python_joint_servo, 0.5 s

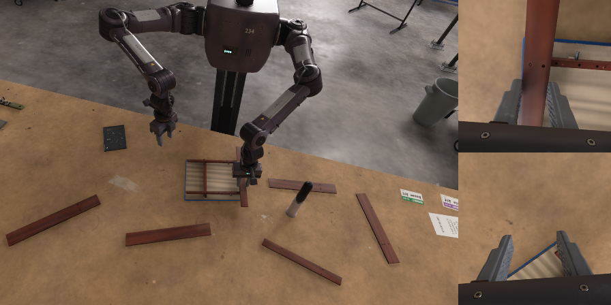R joints 103 54 -115 107 -74 3 81, 457 -261 142, 1 0 -100, -87 50 -1, 49. L joints 89 8 -118 59 -65 13 149, 580 78 57, 1 0 -100, 9 -100 0, 28. Torso joints 725. Base. Camera 1231 -79 1038, -63 7 -77, -4 99 12
right.servo_j([1.806, 0.948, -2.002, 1.873, -1.300, 0.049, 1.422])
right.gripper.move(0.049)
left.servo_j([1.559, 0.143, -2.054, 1.032, -1.138, 0.225, 2.608])
left.gripper.move(0.028)
torso.move(0.725)
base.move(0.000, 0.000, 0.000)

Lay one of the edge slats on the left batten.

left.servo_j([1.556, 0.141, -2.054, 1.026, -1.134, 0.226, 2.608])
left.gripper.move(0.022)
